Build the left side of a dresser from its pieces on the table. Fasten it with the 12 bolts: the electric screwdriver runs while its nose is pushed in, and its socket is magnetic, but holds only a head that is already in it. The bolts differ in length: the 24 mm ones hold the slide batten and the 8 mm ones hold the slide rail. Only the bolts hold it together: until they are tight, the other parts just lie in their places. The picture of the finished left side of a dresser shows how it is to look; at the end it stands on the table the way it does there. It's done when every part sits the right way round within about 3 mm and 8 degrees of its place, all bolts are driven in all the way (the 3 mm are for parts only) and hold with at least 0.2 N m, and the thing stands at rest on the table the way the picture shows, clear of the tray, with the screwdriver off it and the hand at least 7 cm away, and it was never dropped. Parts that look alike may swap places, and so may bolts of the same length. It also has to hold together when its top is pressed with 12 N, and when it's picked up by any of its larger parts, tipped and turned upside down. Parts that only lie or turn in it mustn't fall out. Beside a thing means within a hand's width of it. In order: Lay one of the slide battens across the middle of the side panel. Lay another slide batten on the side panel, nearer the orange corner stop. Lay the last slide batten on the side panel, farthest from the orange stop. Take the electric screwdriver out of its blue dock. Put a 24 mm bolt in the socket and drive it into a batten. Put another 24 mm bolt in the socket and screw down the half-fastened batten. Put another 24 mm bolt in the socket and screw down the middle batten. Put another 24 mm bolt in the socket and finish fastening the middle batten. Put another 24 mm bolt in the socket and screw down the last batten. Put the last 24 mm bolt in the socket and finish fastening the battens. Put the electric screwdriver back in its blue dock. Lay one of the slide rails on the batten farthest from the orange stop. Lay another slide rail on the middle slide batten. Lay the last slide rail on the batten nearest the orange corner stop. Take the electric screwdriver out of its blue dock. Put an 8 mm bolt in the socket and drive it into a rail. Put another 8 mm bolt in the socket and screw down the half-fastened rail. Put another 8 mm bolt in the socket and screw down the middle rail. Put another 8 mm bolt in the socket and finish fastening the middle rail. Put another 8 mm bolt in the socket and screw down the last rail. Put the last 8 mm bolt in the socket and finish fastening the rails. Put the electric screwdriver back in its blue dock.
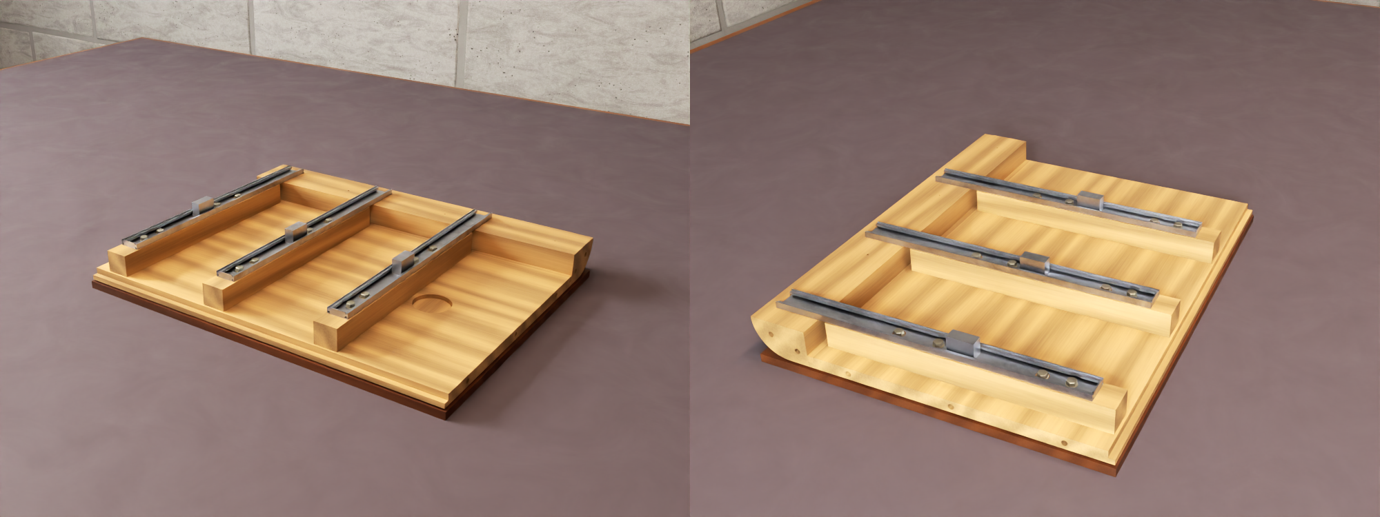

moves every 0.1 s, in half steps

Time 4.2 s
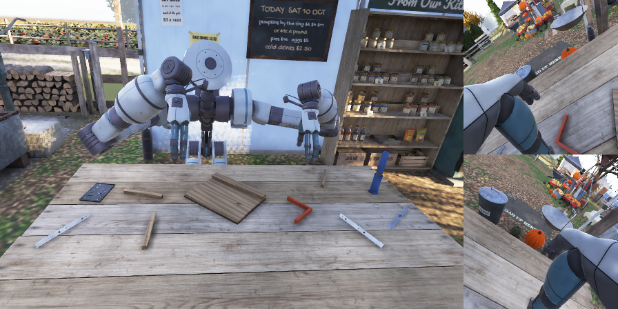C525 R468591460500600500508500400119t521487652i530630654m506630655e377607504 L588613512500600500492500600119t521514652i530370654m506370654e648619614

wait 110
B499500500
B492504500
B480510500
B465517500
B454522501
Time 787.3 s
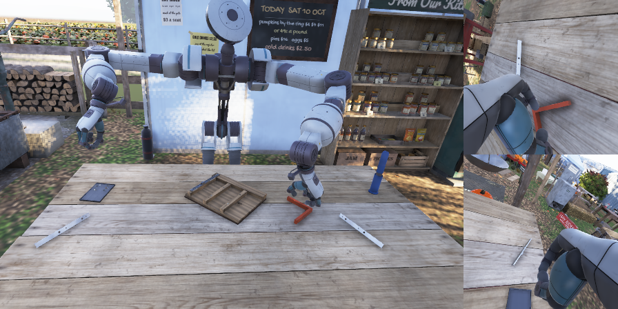C525 R366622513500600500457500410000t524550633i528567635m509555589e328548641 L587661493475584548413459527026t524474633i525409635m509446593e630555565

L543496495488468480500e503488503
L540496497488468480500
L536496495488468482500
L539500498488468482500
L541498495488468482500
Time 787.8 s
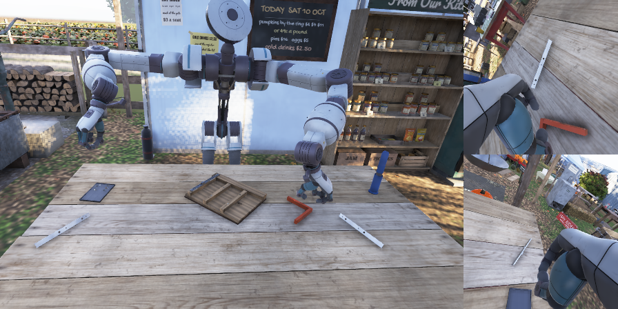C525 R366622513500600500457500410000t524550633i528567635m509555589e328548641 L597661491478592531403476503026t524474633i525409635m509446593e632553566

L539498494486468481500e498494499
L537500493486468481500
L535498493484468481500
L536500495486468481500
L534500496486470481500
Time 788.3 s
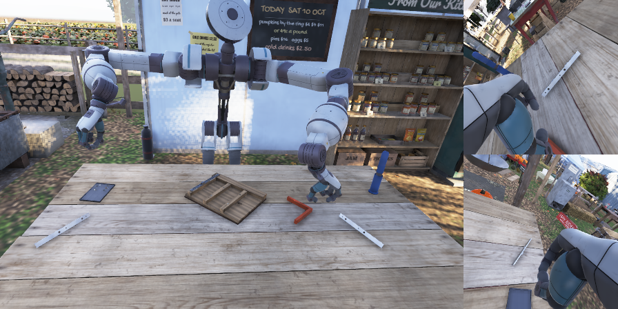C525 R366622513500600500457500410000t524550633i528567635m509555589e328547641 L609660489488599512404491474026t524474633i525409635m509446593e632553567

L532498495486472481500
L527500498487476484500
L522498498490480487500e497496497
L516498498495486491500
L510498497496492494500
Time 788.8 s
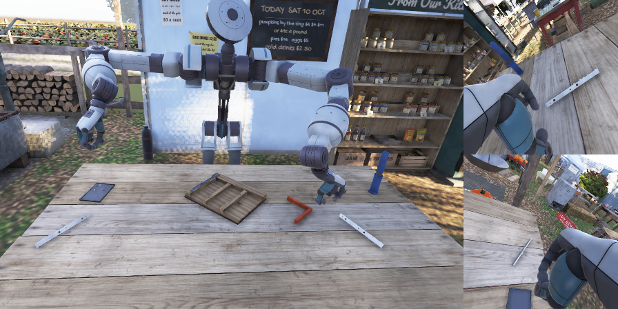C525 R366622513500600500457500410000t524550633i528567635m509555589e328548641 L616660488498600501410499456026t524474633i525409635m509446593e632553566

hold
hold
L502500501
hold
hold
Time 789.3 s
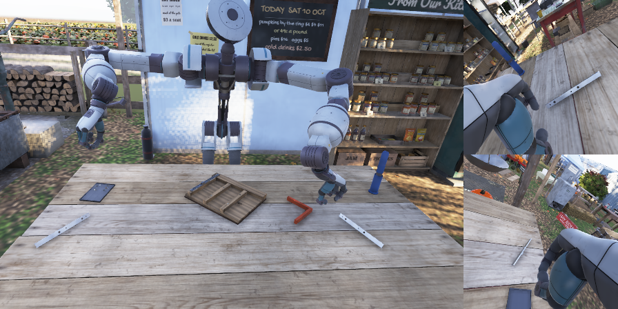C525 R366622513500600500457500410000t524550633i528567635m509555589e328547641 L617660487500600500411500454026t524474633i525409635m509446593e632553566

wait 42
L505504498
L516512491
L532524485
L547534480
L560540474
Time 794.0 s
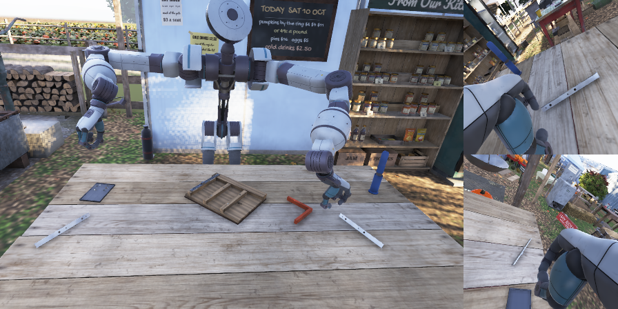C525 R366622513500600500457500410000t524550633i528567635m509555589e328547641 L621663485500600500411500454026t524474633i525409635m509446593e631556566

L573544469e488530491
L580546467
L580548472
L572546475
L561538477
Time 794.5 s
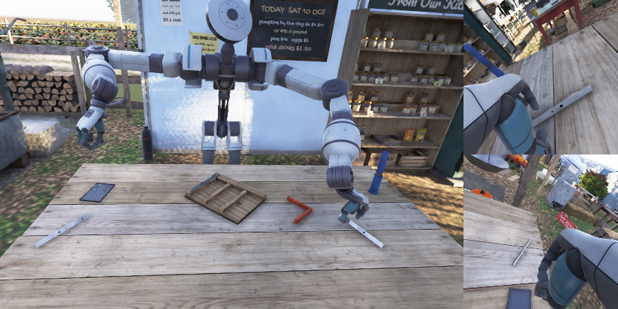C525 R366622513500600500457500410000t524550633i528567635m509555589e328547641 L642676478500600501411500454026t524474633i525409635m509446593e628566564

L547528480e481526488
L531518487
L516510491
L508504497
hold
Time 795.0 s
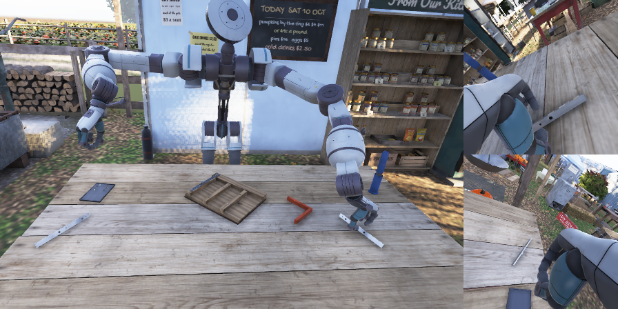C525 R366622513500600500457500410000t524550633i528567635m509555589e328547641 L649681474500600500411500454026t524474633i525409635m509446593e624570562

hold
hold
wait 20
L500502500
L498508499500498500500
L496514499
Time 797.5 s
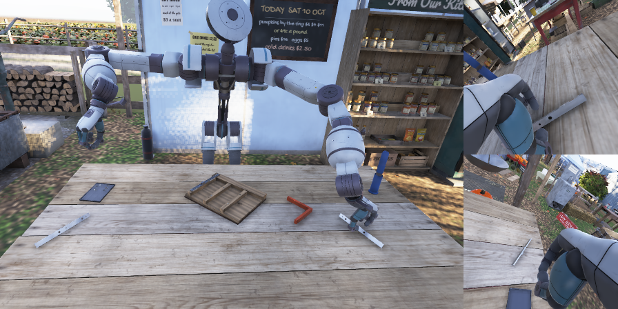C525 R366622513500600500457500410000t524550633i528567635m509555589e328547641 L649682474500600500411500453026t524474633i525409635m509446593e624571562

L496518499
L498518499
L498514499
L496510499
L494504498
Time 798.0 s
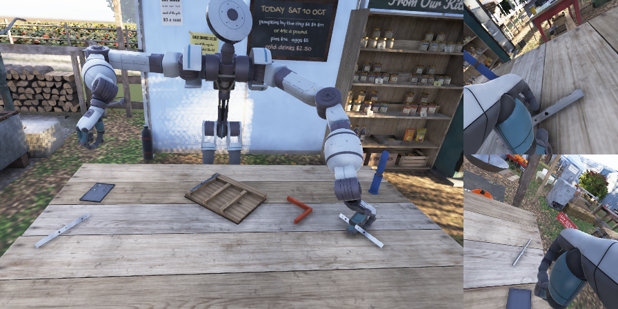C525 R366622513500600500457500410000t524550633i528567635m509555589e328547641 L648685474500600500411500454026t524474633i525409635m509446593e622574561

L493502497
L493498495
L493498495
L493498495
L493496495
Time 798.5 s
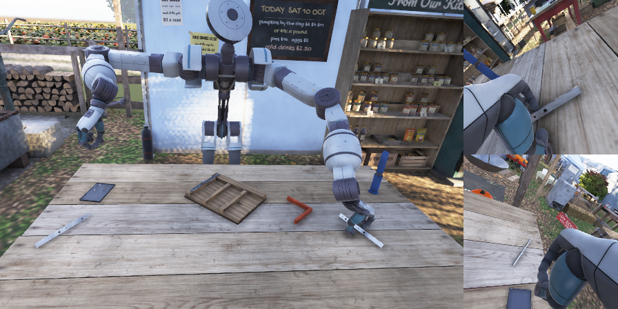C525 R366622513500600500457500410000t524550633i528567635m509555589e328547641 L646685473500600500411500453026t524474633i525409635m509446593e621574560

L493494495
L493494495
L493496495
L494496498
L493498497
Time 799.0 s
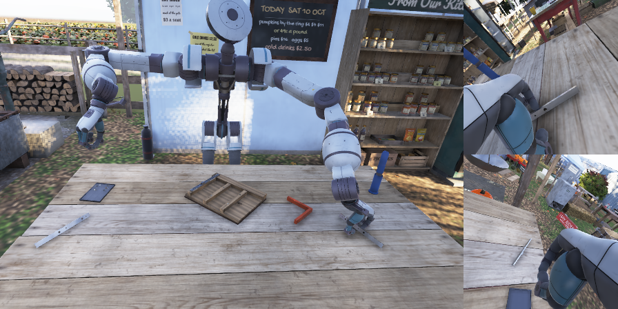C525 R366622513500600500457500410000t524550633i528567635m509555589e328547641 L645684472500600500411500453026t524474633i525409635m509446593e620574560

L491500494
L490502494
L490502494
L491502496
L493502497
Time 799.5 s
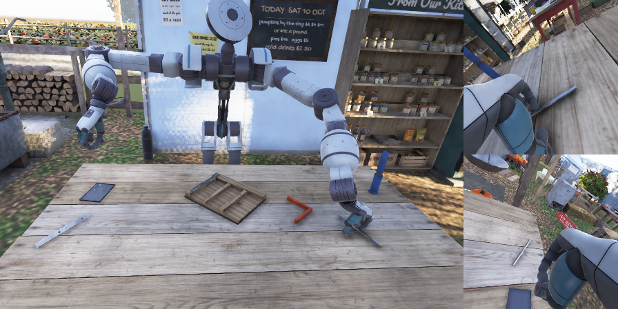C525 R366622513500600500457500410000t524550633i528567635m509555589e328547641 L642684470500600500411500453026t524474633i525409635m509446593e618575558

L493500497
L491502496
L491500494
L491500494
L491498494
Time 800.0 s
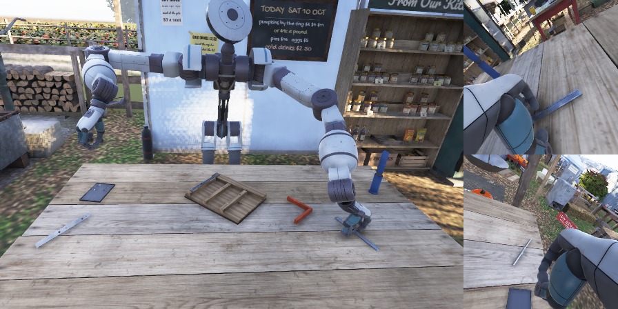C525 R366622513500600500457500410000t524550633i528567635m509555589e328547641 L640684469500600500411500454026t524474633i525409635m509446593e617575557

L491498496e493494495
L496488500
L500476504
L504472521
L503480536
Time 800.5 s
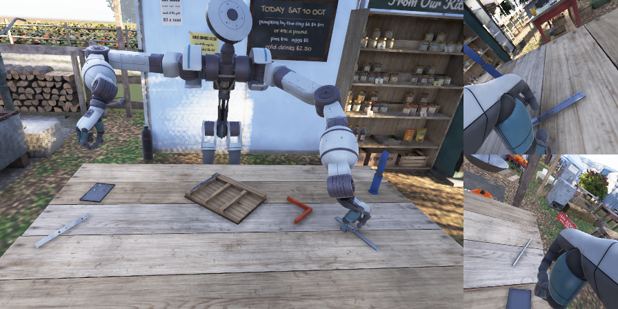C525 R366622513500600500457500410000t524550633i528567635m509555589e328547641 L640680472501600500411500453026t524474633i525409635m509446593e619571558

L502486544
L500488539e540470524
L498492532
L499494523
L501496513
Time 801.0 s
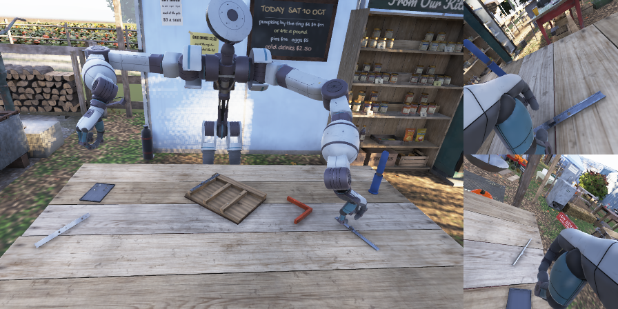C525 R366622513500600500457500410000t524550633i528567635m509555589e328548641 L639677480501600499411500454026t524474633i525409635m509446593e629565564

hold
L500500500
hold
hold
hold
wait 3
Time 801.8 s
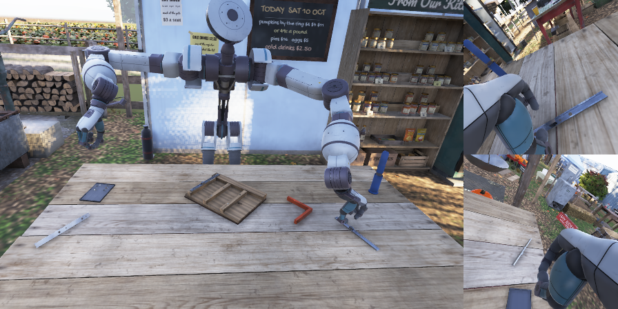C525 R366622513500600500457500410000t524550633i528567635m509555589e328548641 L640677480500600500411500453026t524474633i525409635m509446593e629565565

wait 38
L501502496t500497500i500503500
L506506485500498500500t500493500i501507500
L510512474500494500500t500490500i501510500
L513516468500492500500t500499500i500501500
L514516471500492500500t500498499i500502499m500500497
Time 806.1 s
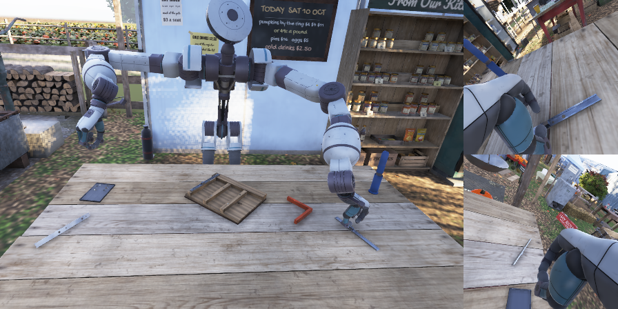C525 R366622513500600500457500410000t524550633i528567635m509555589e328548641 L641679477500600500413500451015t524467633i526417635m509446593e624569562

L512510475t501496498i501504498m500501496
L509506484t501493498i501508497
L503502493498498499500t501493498i501507498m500500496
Lt500494499i501505499m500500496
Li500504499m500500496
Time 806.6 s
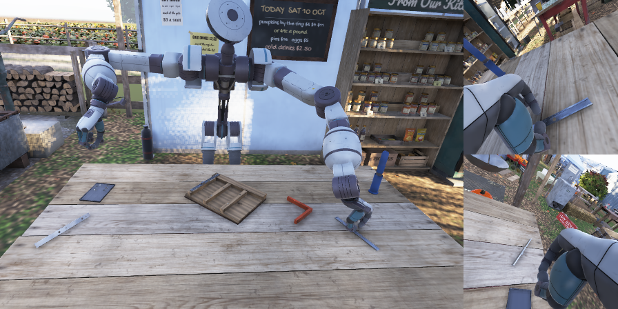C525 R366622513500600500457500410000t524550633i528567635m509555589e328548641 L643681472500600500415500448004t525460631i527424633m509446587e620573559

Lt500496500i500503500m500500496
Lt499505502i499495503m500499507
hold
hold
Lt500502501
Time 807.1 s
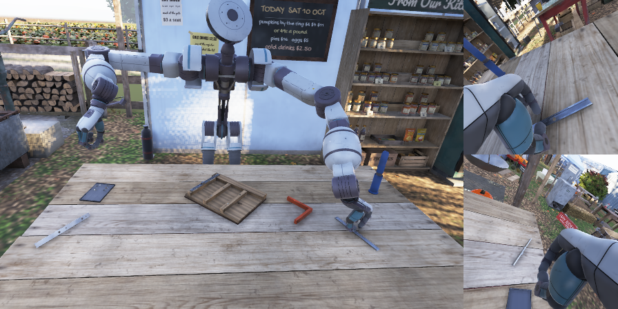C525 R366622513500600500457500410000t524550633i528567635m509555589e328548641 L643681472500600500415500448008t524462633i526421635m509446592e620573559

hold
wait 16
L502506501
L502516501500502500500
L500522500
L498520499500502500500e487508495
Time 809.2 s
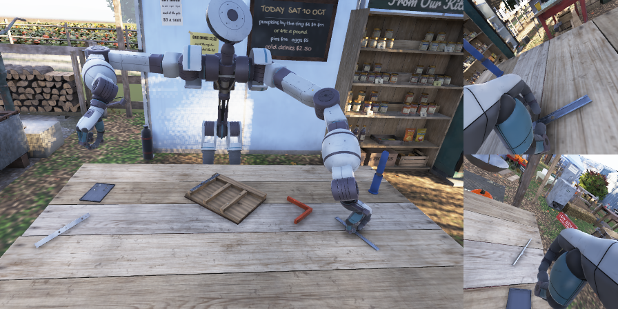C525 R366622513500600500457500410000t524550633i528567635m509555589e328548641 L643683472500600500414500449010t524463633i526420635m509446593e619574559

L500516500
L500512500
L501510503
hold
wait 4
Lt500497500i500501501
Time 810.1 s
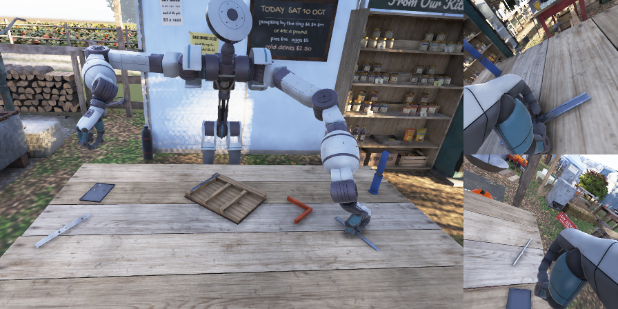C525 R366622513500600500457500410000t524550633i528567635m509555589e328547641 L643686472500600500414500449009t524463633i526420635m509446593e618575558

Lt500494500i500504501
hold
Li501505500
Lt500503500i501505500
Li501505500
